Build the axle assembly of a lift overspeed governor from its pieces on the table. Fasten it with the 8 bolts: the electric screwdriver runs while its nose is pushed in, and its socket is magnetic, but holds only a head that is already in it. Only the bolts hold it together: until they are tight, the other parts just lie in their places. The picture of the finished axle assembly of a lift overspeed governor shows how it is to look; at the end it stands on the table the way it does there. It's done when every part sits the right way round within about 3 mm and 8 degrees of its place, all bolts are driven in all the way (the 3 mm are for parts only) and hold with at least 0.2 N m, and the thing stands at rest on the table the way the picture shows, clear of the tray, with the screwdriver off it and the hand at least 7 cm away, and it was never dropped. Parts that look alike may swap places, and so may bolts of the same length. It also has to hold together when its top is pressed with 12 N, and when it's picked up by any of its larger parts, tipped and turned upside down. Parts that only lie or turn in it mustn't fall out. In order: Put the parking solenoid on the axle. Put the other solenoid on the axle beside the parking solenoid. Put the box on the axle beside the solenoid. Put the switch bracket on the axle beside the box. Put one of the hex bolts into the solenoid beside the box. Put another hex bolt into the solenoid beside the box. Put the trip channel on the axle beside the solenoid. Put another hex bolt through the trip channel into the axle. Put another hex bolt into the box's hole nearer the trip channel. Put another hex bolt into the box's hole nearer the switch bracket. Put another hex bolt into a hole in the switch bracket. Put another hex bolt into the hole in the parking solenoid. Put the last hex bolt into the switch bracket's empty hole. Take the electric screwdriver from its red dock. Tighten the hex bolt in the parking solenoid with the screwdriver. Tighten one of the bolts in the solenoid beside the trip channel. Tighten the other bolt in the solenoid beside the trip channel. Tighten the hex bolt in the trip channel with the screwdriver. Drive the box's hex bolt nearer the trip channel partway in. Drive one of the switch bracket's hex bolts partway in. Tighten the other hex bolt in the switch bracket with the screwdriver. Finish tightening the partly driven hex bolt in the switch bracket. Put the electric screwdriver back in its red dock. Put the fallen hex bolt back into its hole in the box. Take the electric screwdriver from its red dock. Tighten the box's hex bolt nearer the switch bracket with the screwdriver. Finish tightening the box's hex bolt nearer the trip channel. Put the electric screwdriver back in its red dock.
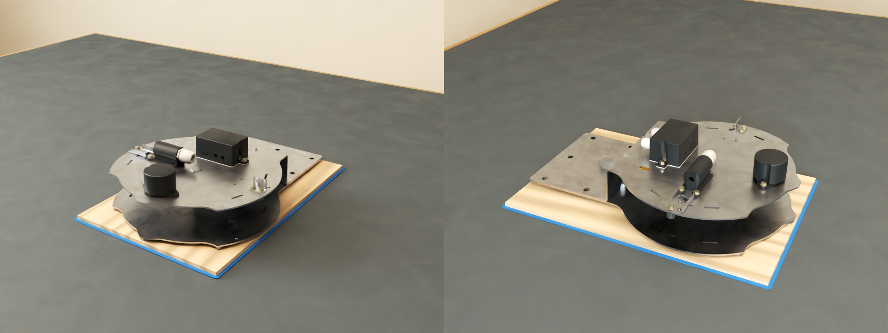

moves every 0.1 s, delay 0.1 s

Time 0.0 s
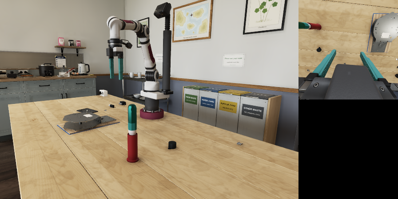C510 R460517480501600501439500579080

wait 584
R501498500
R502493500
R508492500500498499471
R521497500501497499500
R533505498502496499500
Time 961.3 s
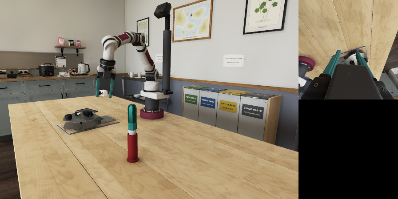C510 R447537474484597516405489469050

R529488457481509491500
R530489456486509495500
R530491456489509498500
R530491456490510499500
R529491457491510500500
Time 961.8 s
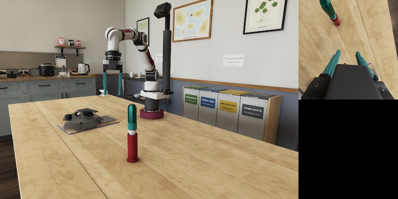C510 R462531451497599487401495488050

R529492457490510499500
R529494456489511499500
R528496457489512498500
R527499459488512498500
R523503466489511498500
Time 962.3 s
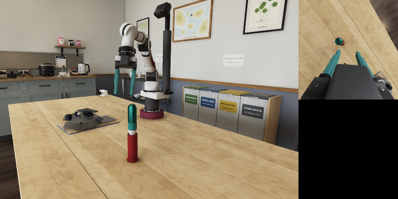C510 R478528429493596472400495509050

R515509477491508498500
R507512487494505499500
R503510494
R501507498
R500504500499500500500
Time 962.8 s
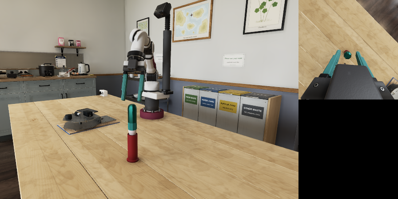C510 R485531418491592461402499522050

hold
R500500500
hold
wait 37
R500501500
R500506500
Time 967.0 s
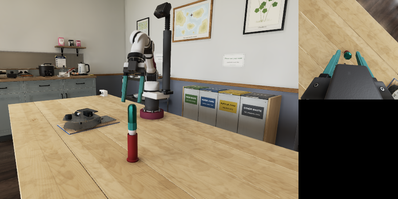C510 R485533418491591460402499522050

R499513500
R500524500
R500534500
R501537500
R501535500
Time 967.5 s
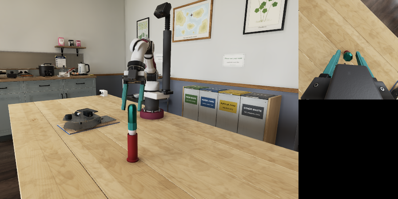C510 R485542418491591461402499522050

R501529500
R501523500
R500516500
R499509500
R499504500
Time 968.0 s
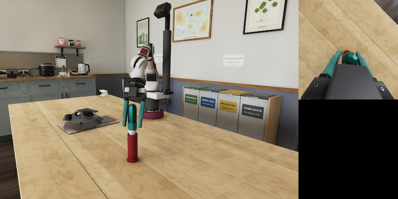C510 R485557418491591461402499522050

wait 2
R500500500500500500460
R500500500500500500460
R500500500500500500460
hold
R500500500500500500460
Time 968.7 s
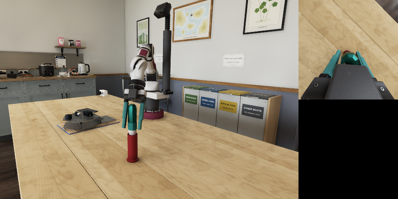C510 R485558418491591460402499522050

R500500500500500500467
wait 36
R500498500
R500494500
R500488500
R500482500
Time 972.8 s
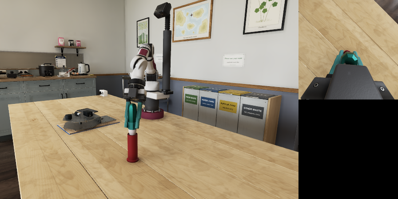C510 R485557418491591461402499522031

R500480500
R499479500
R499478500
R500478500
R500477500
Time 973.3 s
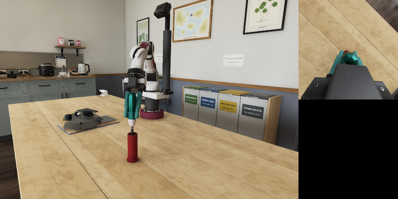C510 R484547418491591461402499522031

R500476500
R499476500
R500474500
R499474501
R497476504500502500500
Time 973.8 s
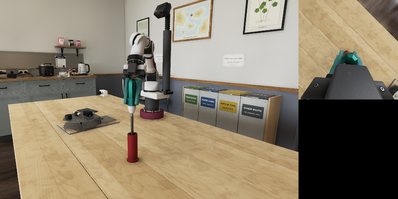C510 R484533418491591461402499522031

R492480510500505500500
R483486522500507500500
R476493532500508500500
R471496539501509500500
R468498543501509500500
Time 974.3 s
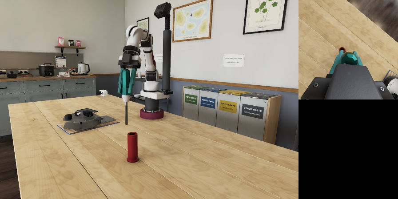C510 R476526428487591461405500532031

R469499544501508500500
R470500544501508500500
R470500544501508500500
R469500544501508500500
R468501544502507500500
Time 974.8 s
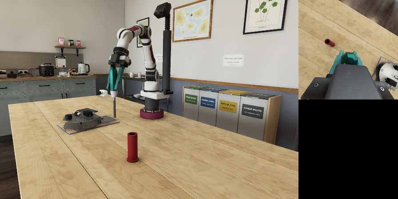C510 R460525451481591462411500545031

R467502544502507500500
R468503544501507500500
R469503544501507501500
R469502543501508501500
R469503543501508500500
